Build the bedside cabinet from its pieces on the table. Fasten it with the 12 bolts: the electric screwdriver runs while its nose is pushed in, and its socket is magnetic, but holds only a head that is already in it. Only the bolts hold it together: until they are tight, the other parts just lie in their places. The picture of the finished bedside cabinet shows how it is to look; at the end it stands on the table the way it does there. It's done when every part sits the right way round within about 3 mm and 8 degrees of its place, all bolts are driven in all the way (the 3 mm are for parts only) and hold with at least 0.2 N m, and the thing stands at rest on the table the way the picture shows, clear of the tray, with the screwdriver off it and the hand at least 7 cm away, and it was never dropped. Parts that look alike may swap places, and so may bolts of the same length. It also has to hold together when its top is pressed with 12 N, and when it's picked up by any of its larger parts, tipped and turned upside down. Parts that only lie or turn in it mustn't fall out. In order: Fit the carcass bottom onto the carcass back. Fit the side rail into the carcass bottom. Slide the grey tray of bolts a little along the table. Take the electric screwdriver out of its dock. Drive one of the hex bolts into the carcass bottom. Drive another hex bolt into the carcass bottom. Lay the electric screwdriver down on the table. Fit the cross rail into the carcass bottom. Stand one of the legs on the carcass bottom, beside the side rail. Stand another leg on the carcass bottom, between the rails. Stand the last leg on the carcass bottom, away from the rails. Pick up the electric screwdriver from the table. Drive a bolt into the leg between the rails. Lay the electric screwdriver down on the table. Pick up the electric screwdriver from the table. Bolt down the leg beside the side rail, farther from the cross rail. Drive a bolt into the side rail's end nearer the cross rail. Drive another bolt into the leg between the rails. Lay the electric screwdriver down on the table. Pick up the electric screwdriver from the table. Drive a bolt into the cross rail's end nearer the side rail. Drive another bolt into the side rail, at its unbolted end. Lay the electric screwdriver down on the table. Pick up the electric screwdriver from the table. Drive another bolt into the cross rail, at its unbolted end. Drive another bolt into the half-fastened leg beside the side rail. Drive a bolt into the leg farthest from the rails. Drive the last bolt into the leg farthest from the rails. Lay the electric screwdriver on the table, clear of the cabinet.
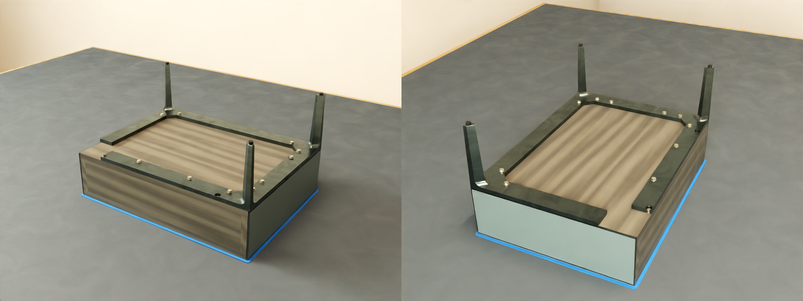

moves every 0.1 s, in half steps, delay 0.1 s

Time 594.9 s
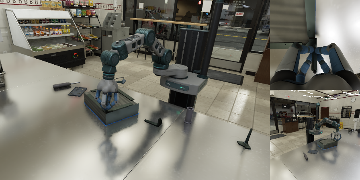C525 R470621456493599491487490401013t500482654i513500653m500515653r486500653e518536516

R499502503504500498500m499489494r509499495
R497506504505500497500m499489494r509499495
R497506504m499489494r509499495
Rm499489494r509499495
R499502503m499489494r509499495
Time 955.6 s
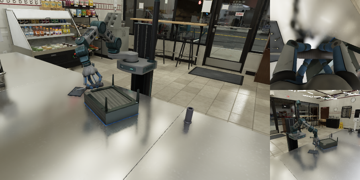C525 R435632550531595497559478423041t500470655i530500655m500530655r470500655e432534610

Ri471494484m496475487r531494482
Ri471494484m496475487r532494482
Ri471494484m496475487r532494482
Ri471494484m496475487r531494482
Ri471494484m496475487r531494482
Ri471494484m496475487r531494482
Ri471494484m496475487r532494482
Ri471494484m496475487r532494482
Ri471494484m496475487r531494482
Ri472494484m496475487r531494482
Ri472493484m496475487r531494482
Ri472493484m496475487r532494482
Ri472493484m496475487r531494482
Ri472493484m496475487r531494482
Ri472493485m496475488r531494482
Ri472493485m496475488r531494482
Ri472493485m496475488r531494482
Ri472493485m496475488r531494482
Ri472493485m496475488r531494482
Ri472493485m496475487r531493482
Ri472493485m496475487r531493482
Ri472493485m496475488r531493482
Ri472493485m496475488r531493482
Ri472493485m496475488r531493482
Ri472493485m496475488r531493482
Ri472493485m496475488r531493482
Ri472493485m496475488r531493482
Ri472493485m496475488r531493482
Ri472493485m496475488r531493482
Ri472493485m496475488r531493482
Ri472493485m496475488r531493482
Ri472493485m496475488r531493482
Ri472493485m496475488r531493482
Ri472493485m496475488r531493482
R498498501500498500500i472493485m496475488r531493482
R496498504500494500500i472493485m496475488r531493482
R491500509502488499500i472493485m496475488r531493482
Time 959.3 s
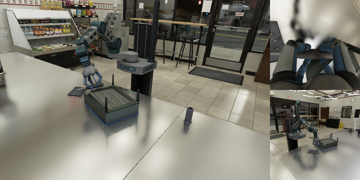C525 R435632550532595497560478423041t500470655i530500654m500530655r470500655e432535610

R488500512502484499500i472493485m496475488r531493482
R485498514500480500500i472493485m496475488r531493482
R482498518500478500500i472493485m496475488r531493482
R481498521500476500500i472493485m496475488r531493482
R482500518500474500500i472493485m496475488r531493482
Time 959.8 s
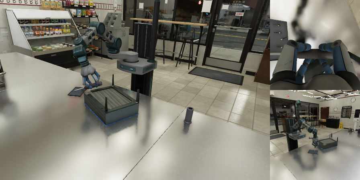C525 R431632554532595503572477435041t500470655i530500654m500530655r470500655e430536610

R484500517501474497500i472493485m496475488r531493482
R482500518501476497500i472493485m496475488r531493482
R482500518500476500500i472493485m496475488r531493482
R481498521500476500500i472493485m496475488r531493482
R484496517502478499500i472493485m496475488r532493482
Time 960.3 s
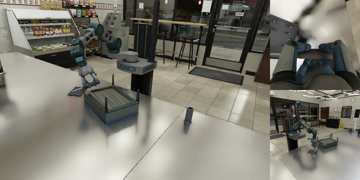C525 R426633560532594512586476455041t500470655i530500654m500530655r470500655e427539611

R485498514502480499500i472493485m496475488r531493482
R489498510500484500500i472493485m496475488r531493482
R494496505500490500500i472493485m496475488r531493482
R496496502i472493485m496475488r532493482
Ri472493485m496475488r532493482
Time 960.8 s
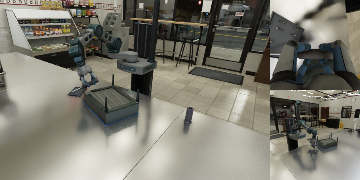C525 R423632562531594516591475466041t500470655i530500654m500530655r470500655e426541610

Ri472493485m496475488r531493482
Ri472493485m496475488r531493482
Ri472493485m496475488r531493482
Ri472493485m496476488r532493482
Ri472493485m496476488r532493482
Ri472493485m496476488r531493482
Ri472493485m496476488r531493482
Ri473493485m496476488r531493482
Ri473493485m495476488r532493482
Ri473493485m495476488r532493482
Ri473493485m495476488r531493482
Ri473493485m495476488r531493482
Ri473493485m495476488r531493482
Ri473493485m495476488r532493482
Ri473493485m495476488r532493482
Ri473493485m495476488r531493482
Ri473492485m495476488r531493482
Ri473492485m495476488r531493482
Ri473492485m495476488r532493482
Ri473492485m495476488r532493482
Ri473492485m495476488r531493482
Ri473492485m495476488r531493482
Ri473492485m495476488r531493482
Ri473492486m495476488r532493482
Ri473492486m495476488r532493482
Ri473492485m495476488r531493482
Ri473492485m495476488r531493482
Ri473492485m495476488r531493482
Ri473492486m495476488r532493482
Ri473492486m495476488r532493482
Ri473492486m495476488r531493482
Ri473492486m495476488r531493482
R498500501i473492486m495476488r531493482
R499504503498498501500i473492486m495476488r532492482
R499506503i473492486m495476488r532492482
R499504503i473492486m495476488r531492482
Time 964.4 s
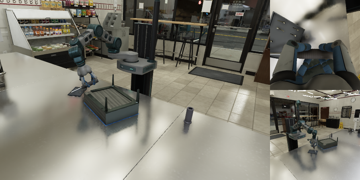C525 R423633563531594516591475466041t500470655i530500654m500530655r470500655e425541611

R497504499i473492486m495476488r531492482
R499502498i473492486m495476488r531492482
R499502498i473492486m495476488r532492482
Ri473492486m495476488r532492482
R499500498i473492486m495476488r531492482
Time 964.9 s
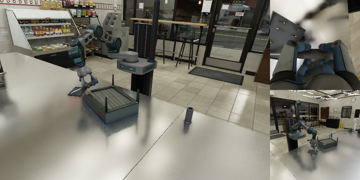C525 R423634563531594516591475466041t500470655i530500654m500530655r470500655e425542611

R499500498i473492486m495476488r531492482
R500500500i473492486m495476488r532492482
Ri473492486m495476488r532492482
Ri473492486m495476488r531492482
Ri473492486m495476488r531492482
Ri473492486m495476488r532492482
Ri473492486m495476488r532492482
Ri473492486m495476488r531492482
Ri473492486m495476488r531492482
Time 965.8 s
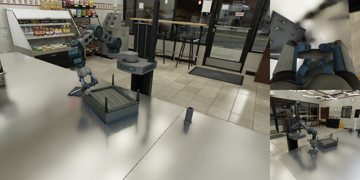C525 R423635562531594516591476467041t500470655i530500654m500530655r470500655e425542610

Ri473492486m495476488r532492482
Ri473492486m495476488r532492482
Ri473492486m495476488r531492482
Ri473492486m495476488r531492482
Rt499518492i473492486m495476488r532492482
Rt499518492i473492486m495476489r532492482
Rt499518492i473492486m495476489r531492482
Rt499518492i473492486m495476488r531492482
Rt499518492i473492486m495476488r531492482
Rt499518492i473492486m495476488r531492482
Rt499518492i473492486m495476488r531492482
Rt499518492i473492486m495476488r531492482
Rt499518492i473492486m495476488r531492482
Rt499518492i473492486m495476488r531492482
Rt499518492i473492486m495477488r531492482
Rt499518492i473492486m495477488r531492482
Rt499518492i473492486m495477488r531492482
Rt499518492i473492486m495477489r531492482
Rt499518492i473492486m495477489r531492482
Rt499518492i473492486m495477489r531492482
Rt499518492i473492486m495477489r531492482
Rt499518492i473492486m495477489r531492482
Rt499518492i474492486m495477489r531492482
Rt499518492i474492486m495477489r531492482
Rt499518492i474492486m495477489r531492482
Rt499518492i474492486m495477489r531492482
Rt499518492i474492486m495477489r531492482
Rt499518492i474492486m495477489r531492482
R499500503500498500500t499518492i474491486m495477489r531492482
R496500509500492500500t499518492i474491486m495477489r531492482e496510506
R491500513501486502500t499518492i474491486m495477489r531492482
R487500518499482503500i474491486m495477489r531492482
R486502516498480501500t499518492i474491486m495477489r531492482
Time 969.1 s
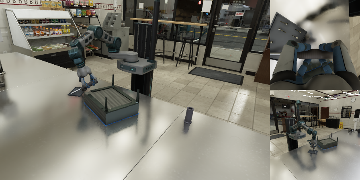C525 R421635565529594519594476475041t500470655i530500654m500530655r470500655e425544612

R490500507499488498500t499518492i474491486m495477489r531492482
R496496496501498497500i474491486m495477489r531492482
R500496491504504498500t499517493i474491486m495477489r531492482
R502496495t499517493i474491486m495477489r531492482
Rt499518492i474491486m495477489r531492482
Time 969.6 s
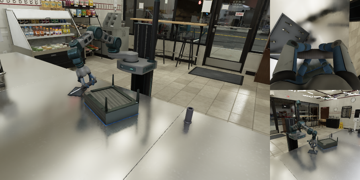C525 R420635565529593520594475478041t500470655i530500654m500530655r470500655e424545611

Rt499518492i473491486m495477489r531492482
R500500500t499518492i474491486m495477489r531492482
Ri474491486m495477489r531492482
Rt499517493i474491486m495477489r531492482
Rt499517493i474491486m495477489r531492482
Ri474491486m495477489r531492482
Rt499518492i474491486m495477489r531492482
Rt499518492i474491486m495477489r531492482
Ri474491486m495477489r531492482
Rt499517493i474491486m495477489r531492482
Rt499517493i474491486m495477489r531492482
Rt499518492i474491486m495477489r531492482
R497498499t499518492i474491486m495477489r531492482
R496498497i474491486m495477489r531492482
R496498497499502498500i474491486m495477489r531492482
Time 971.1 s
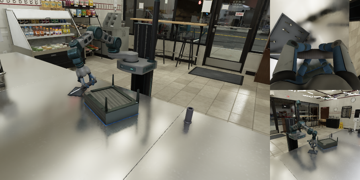C525 R419635565529593520594475478041t500470655i530500654m500530655r470500655e424545610

Rt499517493i474491486m495477489r531492482
Rt499517493i474491486m495477489r531492482
R500500500t499518492i474491486m495477489r531491482
Rt499518492i474491486m495477489r531491482
Rt499517493i474491486m495477489r531491482
Rt499517493i474491486m495477489r531491482
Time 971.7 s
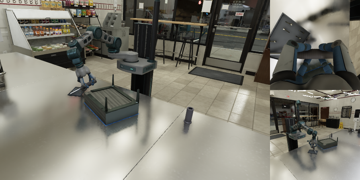C525 R419635564530593520594475477041t500470655i530500654m500530655r470500655e424545610

Ri474491486m495477489r531491482
Ri474491486m495477489r531491482
Rt499518492i474491486m495477489r531491482
Rt499518492i474491486m495477489r531491482
Ri474491486m495477489r531491482
Rt499517493i474491486m495477489r531491482
Rt499517493i474491486m495477489r531491482
Ri474491486m495477489r531491482
R498498501503500501500t499518492i474491486m495477489r531491482
R498498501509496504500t499518492i474491486m495477489r531491482
R500498500513494509500t499518492i474491486m495478489r531491482
R499500498517494512500i474491486m495478489r531491482
R500500500517494512500i474491486m495478489r531491482
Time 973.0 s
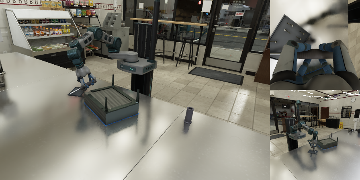C525 R419635565526593525595479479041t500470655i530500654m500530655r470500655e425546609

R499500498517494512500t499518492i474491486m495478489r531491482
R499500498517492512500i474491486m495478489r531491482
R499500498516492510500t499518492i474491486m494478489r531491482
R502500499514494511500t499517493i474491486m494478489r531491482
R500500500515494513500t499517493i474491486m494478489r531491482
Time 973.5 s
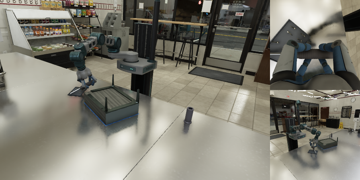C525 R419635565514590542598492483041t500470655i530500654m500530655r470500655e431563604

R499502503514494511500i474491486m494478489r531491482
R498500501503500501500t499519491i474491486m494478489r531491482
R498498501490506494500t499518492i474491486m494478490r531491483e492454511
R496498502486508489500i474491486m494478489r531491482
R496500502483508488500i474491486m494478489r531491482
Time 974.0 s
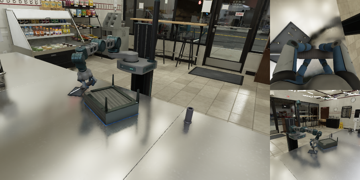C525 R419635565511589545599496485041t500470654i530500654m500530655r470500655e431566604

R496500502483508488500t499518492i474491486m494478489r531491482
R496496502483508488500t499517493i474491486m494478489r531491483
R496496502483508488500i474491486m494478490r531491483
R496496502483508488500t499517493i474491486m494478490r531491483
R496498502483510488500t499517493i474491486m494478490r531491483
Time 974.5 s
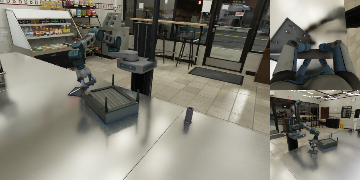C525 R419635565522592531597484480041t500470654i530500654m500530655r471500655e427547607

R497498499483510488500t499518492i474491486m494478490r531491483
R496498502483510488500t499518492i474491486m494478490r531491483
R496498502483508488500t499518492i474491486m494478489r531491482
R496498502483508488500t499518492i474491486m494478489r531491482
R495498503483510488500t499517493i474491486m494478490r531491483
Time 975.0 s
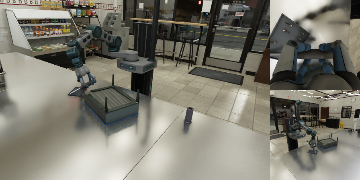C525 R419635565534593514593470477041t500470654i530500654m500530655r470500655e421542614

R495498503483510488500t499517493i474491486m494478490r531491483
R496500502485510487500t499519492i474491486m494478490r531491483
R496500502485510487500t499518492i474491486m494478489r531491482
R496500502483508488500t499518492i474491486m494478489r531491482
R496500502483508488500t499516493i474491486m494478489r531491483
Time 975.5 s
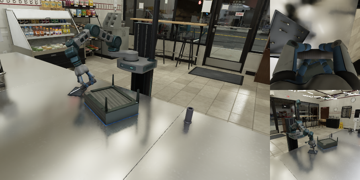C525 R419635565542591499588459476041t500470654i530500654m500530655r470500655e417542619

R496500502483510488500t499516493i474491486m494478490r531491483
R496500502483510488500t499517493i474491486m494478490r531491483
R496500502483510488500t499518492i474491486m494478489r531491482
R496500502484510486500t499518492i474491486m494478489r531491482
R496500502484510486500t499517493i474491486m494478490r531491483
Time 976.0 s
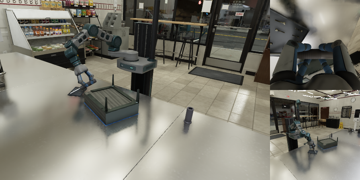C525 R419635565551584481581446478041t500470654i530500654m500530655r470500655e412543626

R496500502483510488500t499517493i474491486m494478490r531491483
R496500502483510488500t499517493i474491486m494478490r531491483
R496500502485508487500t499517493i474491486m494478490r531491483
R498500501485508487500t499518492i474491486m494478490r531491483
R498500501483510488500i474491486m494478490r531491483
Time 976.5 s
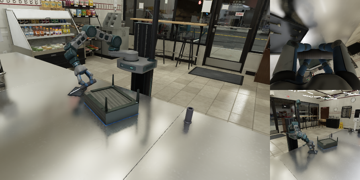C525 R419635565557575467574436482041t500470655i530500654m500530655r471500655e408545631

R496500502486508489500t499517493i474491486m494478490r531491483
R497498499499502498500i474491486m494478490r531491483
R497498499510498506500t499518492i474491486m494478489r531491483
R499498498516496510500t499517493i474491486m494478490r531491483
R499496498519494511500i474491486m494478490r531491483
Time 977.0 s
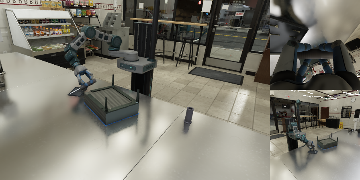C525 R419635565558572462572433483041t500470655i530500654m500530655r470500655e407546633

R499496498519494511500t499518492i474491486m494478490r531491483
R498496496517494512500t499518492i474491486m494478490r531491483
R498498496517492512500i474491486m494478490r531491483
R498498496517492512500t499517493i474491486m494478490r531491483
R498498496517494512500t499517493i474491486m494478490r531491483
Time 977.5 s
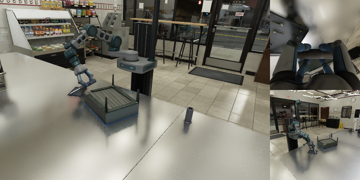C525 R419635566553582478579443479041t500470655i530500654m500530655r471500655e411543627

R498498496517494512500t499517493i474491486m494478490r530491483
R500498496518494513500i474491486m494478490r531491483
R500498496517494512500t499517493i474491486m494478490r531491483
R502494499510496506500t499517493i474490486m494478490r531491483
R504492503t499517493i474490486m494478490r530491483
